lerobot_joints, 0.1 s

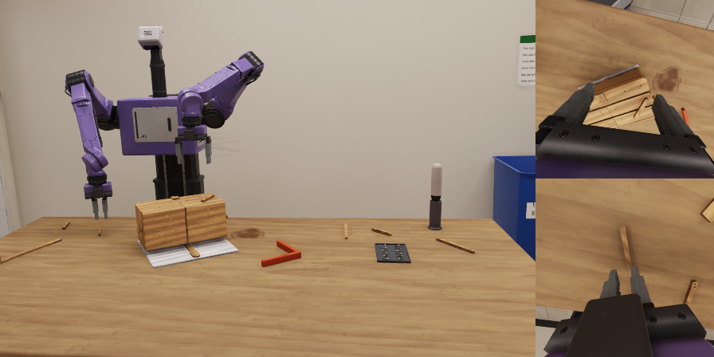R joints 127 -3 20 101 -18 -36 24, 475 -109 819, 0 0 -100, 41 -91 0, 22. L joints 155 41 25 112 -29 -79 59, 460 260 1022, 0 0 -100, 0 100 0, 94. Torso joints 735. Base. Camera 2128 773 1324, -97 -15 -21, -14 99 -4
{"right_j1.pos": 127.1, "right_j2.pos": -3.4, "right_j3.pos": 19.7, "right_j4.pos": 100.6, "right_j5.pos": -18.3, "right_j6.pos": -35.7, "right_j7.pos": 24.2, "right_grip.pos": 23, "left_j1.pos": 154.7, "left_j2.pos": 41.1, "left_j3.pos": 24.7, "left_j4.pos": 112.5, "left_j5.pos": -28.9, "left_j6.pos": -79.1, "left_j7.pos": 58.6, "left_grip.pos": 100, "t1.pos": 735.0, "forward.pos": 0.0, "left.pos": 0.0, "turn_left.pos": 0.0}

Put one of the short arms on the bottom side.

{"right_j1.pos": 122.2, "right_j2.pos": -4.4, "right_j3.pos": 17.8, "right_j4.pos": 97.9, "right_j5.pos": -19.8, "right_j6.pos": -32.6, "right_j7.pos": 23.0, "right_grip.pos": 23, "left_j1.pos": 154.8, "left_j2.pos": 41.1, "left_j3.pos": 24.7, "left_j4.pos": 112.5, "left_j5.pos": -28.9, "left_j6.pos": -79.1, "left_j7.pos": 58.6, "left_grip.pos": 100, "t1.pos": 735.0, "forward.pos": 0.0, "left.pos": 0.0, "turn_left.pos": 0.0}
